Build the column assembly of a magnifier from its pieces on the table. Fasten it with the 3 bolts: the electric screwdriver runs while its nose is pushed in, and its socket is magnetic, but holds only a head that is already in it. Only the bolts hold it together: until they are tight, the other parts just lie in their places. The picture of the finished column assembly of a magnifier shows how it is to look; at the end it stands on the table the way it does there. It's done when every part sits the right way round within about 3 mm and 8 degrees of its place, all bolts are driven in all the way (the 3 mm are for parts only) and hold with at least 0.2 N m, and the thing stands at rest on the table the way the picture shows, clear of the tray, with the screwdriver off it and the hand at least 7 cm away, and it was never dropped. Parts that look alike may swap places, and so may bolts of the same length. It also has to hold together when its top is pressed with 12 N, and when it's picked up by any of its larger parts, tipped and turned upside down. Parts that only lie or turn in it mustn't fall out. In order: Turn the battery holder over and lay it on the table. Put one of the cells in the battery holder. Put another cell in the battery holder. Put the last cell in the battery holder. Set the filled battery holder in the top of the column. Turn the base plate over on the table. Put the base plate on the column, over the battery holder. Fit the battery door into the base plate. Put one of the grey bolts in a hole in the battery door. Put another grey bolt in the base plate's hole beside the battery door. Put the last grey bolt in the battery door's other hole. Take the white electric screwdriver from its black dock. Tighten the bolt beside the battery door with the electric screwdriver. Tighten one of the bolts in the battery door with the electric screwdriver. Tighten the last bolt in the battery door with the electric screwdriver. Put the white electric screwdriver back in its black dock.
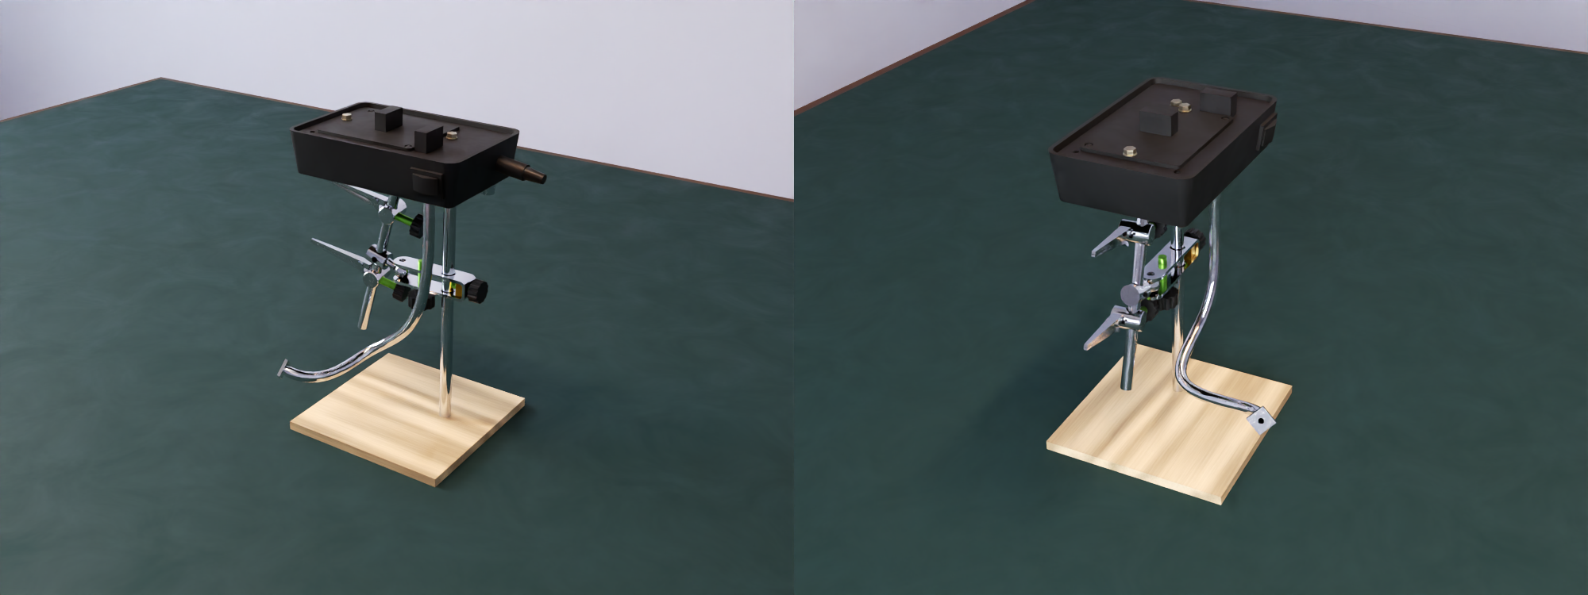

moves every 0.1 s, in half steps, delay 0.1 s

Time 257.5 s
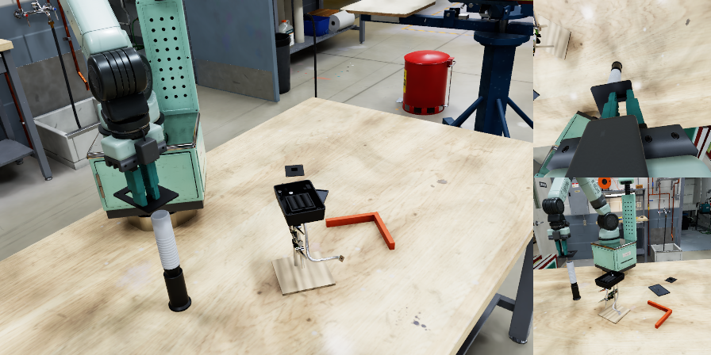C529 R436614439500600499444499417017e400504494

R554498503502448500500e502512476
R556498505500448500500
R554500507500448500500
R556498509500446498500
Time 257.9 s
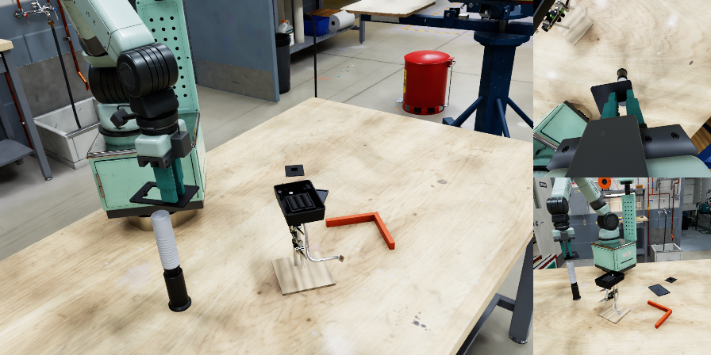C529 R448613441500600499480499402017e402507489

R554498509500448498500
R556498513500446500500
R554500515500448500500
R554500517500448500500
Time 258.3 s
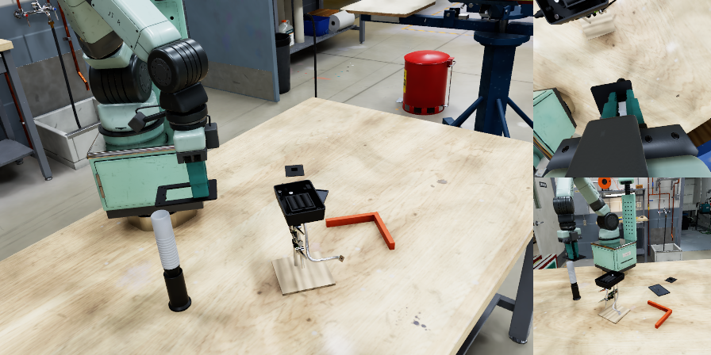C529 R460613443501600500520499402017e405510485

R554500517500446500500
R556502519500446500500
R554504521500448500500
R554502523500448500500
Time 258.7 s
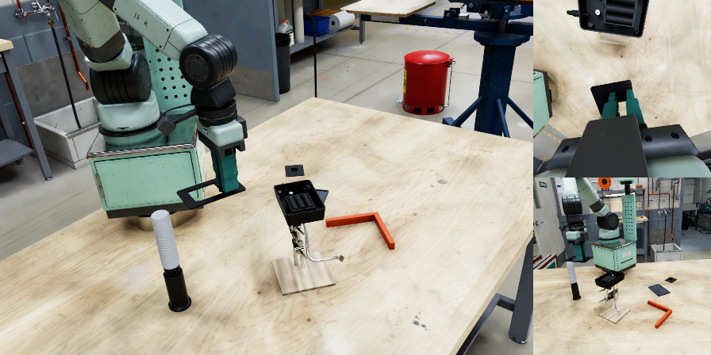C529 R472614448501600500558499418017e409513480

R550502527500448500500
R553504529500446500500
R553506531500446500500
R553506531500446500500e526526476
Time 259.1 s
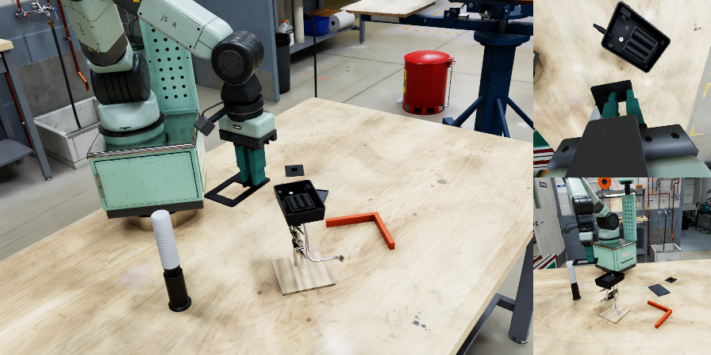C529 R483615454501600500585500447017e414517476

R553508531500448500500
R553512533500448500500
R551514537500446500500
R549514537500448500500
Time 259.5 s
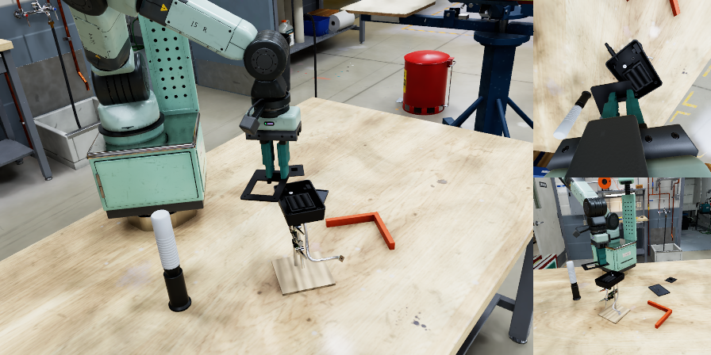C529 R494617461500600500599500485017e421523472

R545516535500452500500
R539522533500458498500
R526526524500470498500
R516528514500480500500
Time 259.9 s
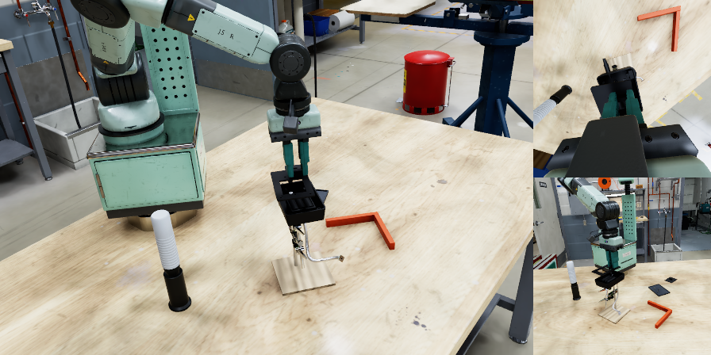C529 R502622468501600500599499516017e428528469

R508528506
R502526502
R500518500
R500510500
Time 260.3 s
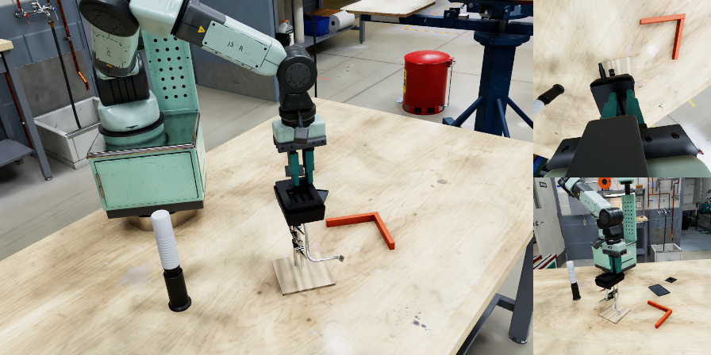C529 R503628469501600500598499520017e430531468

hold
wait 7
R500500500
R500502500
hold
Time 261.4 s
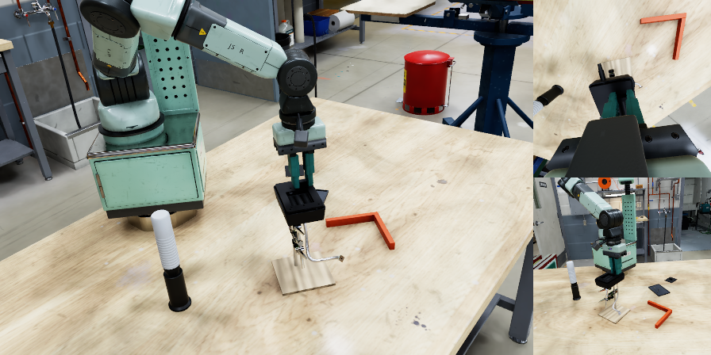C529 R503628469501600500598499520017e431531468

R500502500
R500502500
R500502500
R500502500
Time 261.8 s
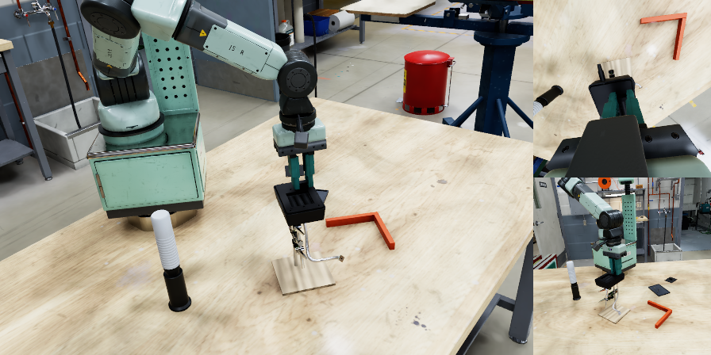C529 R503629469501600500598499520017e431532467

hold
R500502500
hold
R500502500
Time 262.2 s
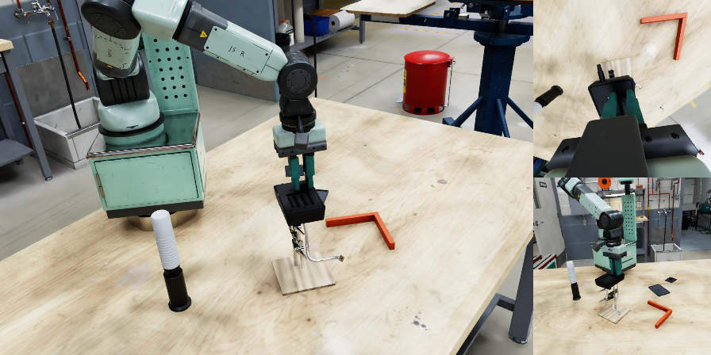C529 R503629469501600500598499520017e431532467

hold
R500502500
hold
R500502500
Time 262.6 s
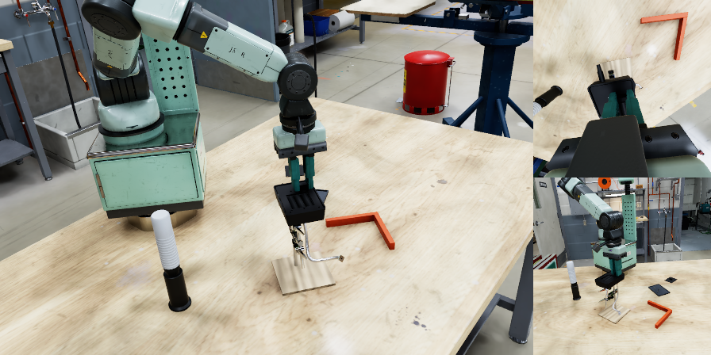C529 R503630469501600500598499520017e431532467

hold
R500502500
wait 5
Re517474530
hold
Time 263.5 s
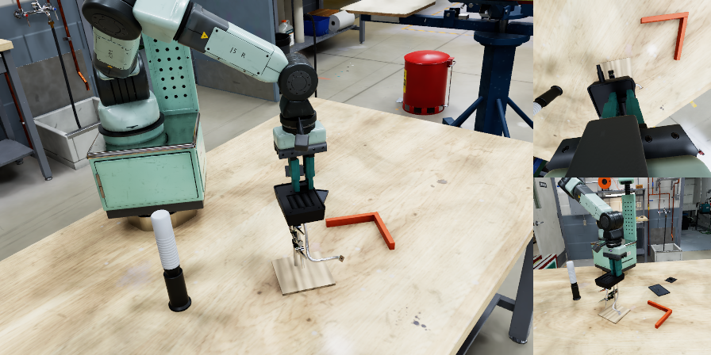C529 R503630469501600500598499520017e433530470

R500502500500500500515
R498502500500500500510
hold
R500502500
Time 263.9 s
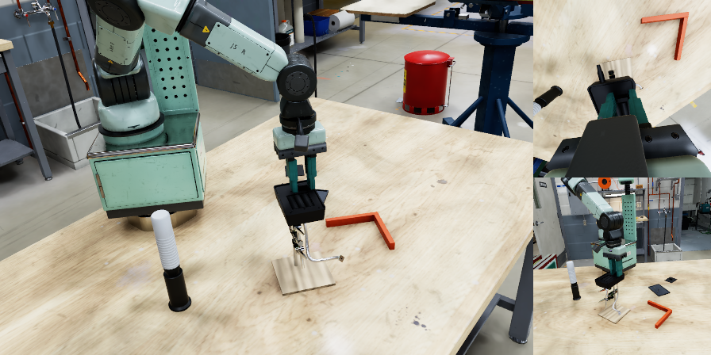C529 R503630469501600500598499520027e433529471

hold
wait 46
R500498500
R500494500
R500486498
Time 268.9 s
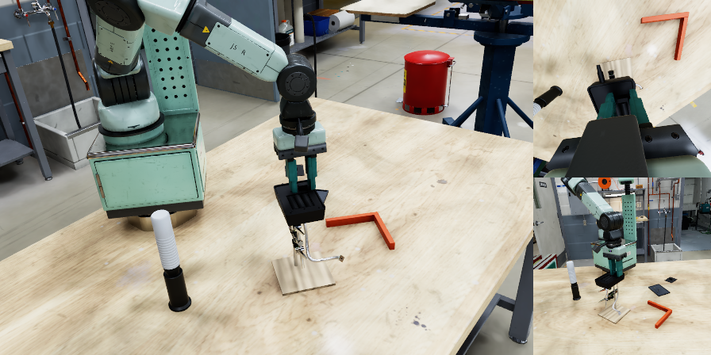C529 R503630469501600500598499520027e433529471

R500476500
R502468502
R506462510
R510462524
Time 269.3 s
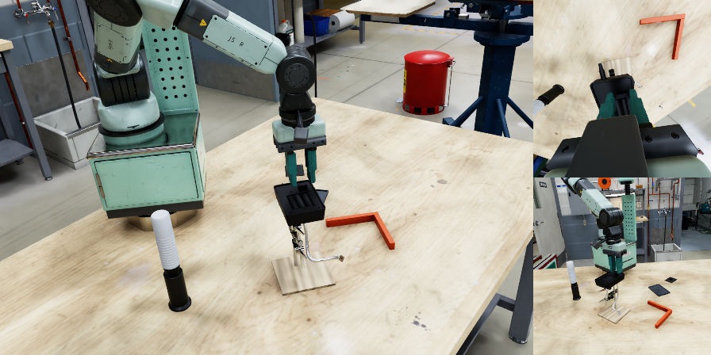C529 R504625469501600500598499520027e432526473

R521470544500502500500
R529482563500504500504
R533498581500504500500
R534508591500504500500
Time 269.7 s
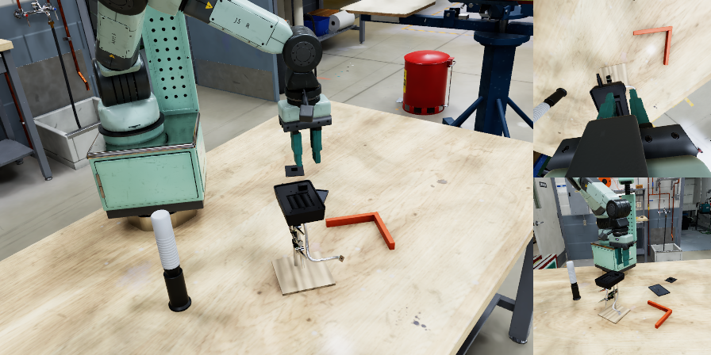C529 R509619480501600500598499518027e437523479

R534514599500504500500
R530518597500504500500
R524522598500504500500
R518526600500504500500
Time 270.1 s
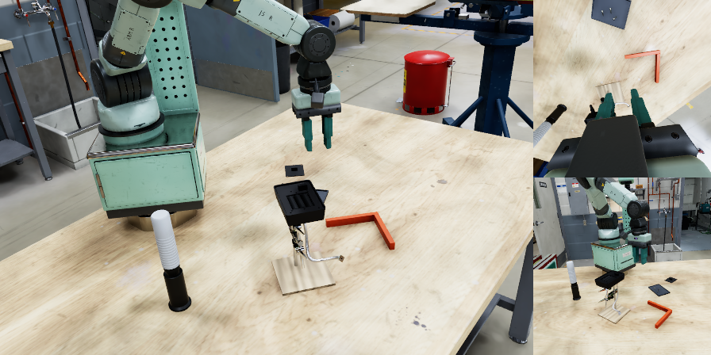C529 R515623501501600500599499515031e447523487

R512528602500504500503
R506530600502504500500
R502534598502506500500
R498538596500506500495
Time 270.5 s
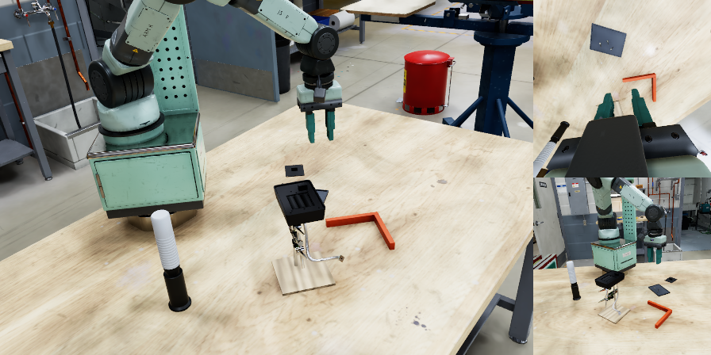C529 R517629523500600500599500511034e457524496

R492540594
R488544592500504500500
R486546588
R482550588500504500500e541522549
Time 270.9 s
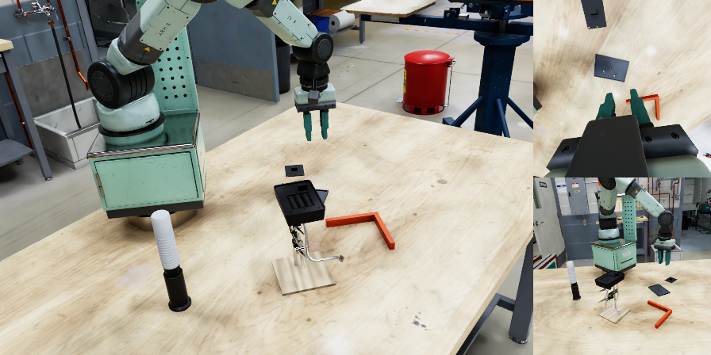C529 R515638544500600500600500508029e467527508

R478554586500504500500
R473556582500504500500
R469560579500504500500
R469562575500504500500
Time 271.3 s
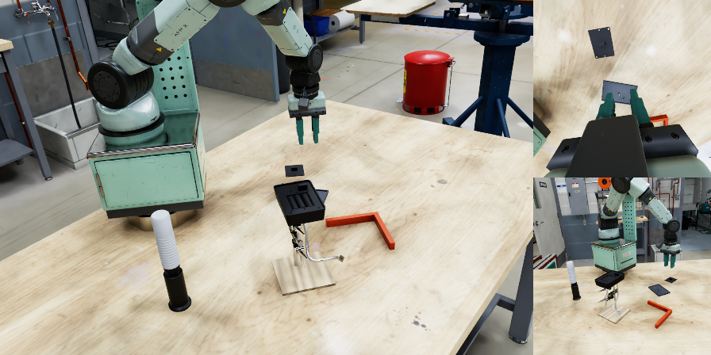C529 R510650562500600500600500505029e476533521

R469562569
R469562561502504498500
R473560548
R481554534500502500500
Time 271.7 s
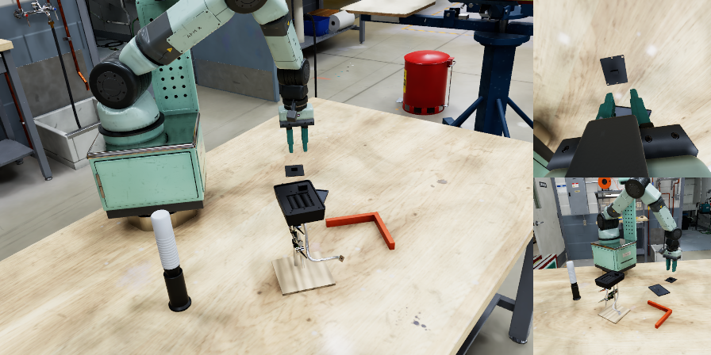C529 R503664576500600500600500502029e481540536

R490542518
R496530508
R500518502
R500510500
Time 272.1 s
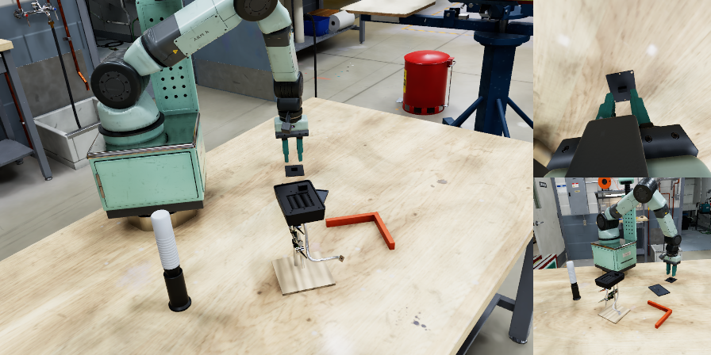C529 R501673580500600500600500502029e484545541

hold
hold
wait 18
R500502500
R500504500
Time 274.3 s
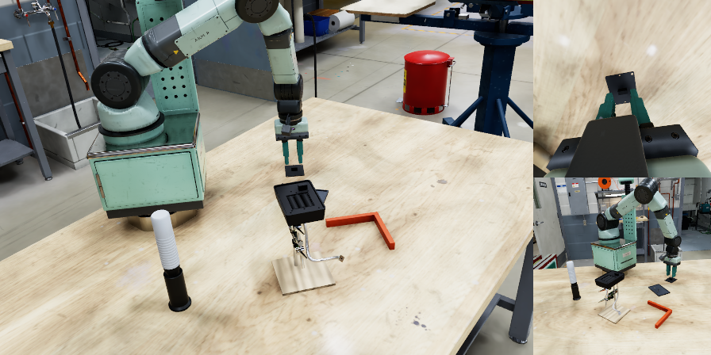C529 R501674580500600500600500502029e484545541

R500508500
R502514500
R502520500
R500520498
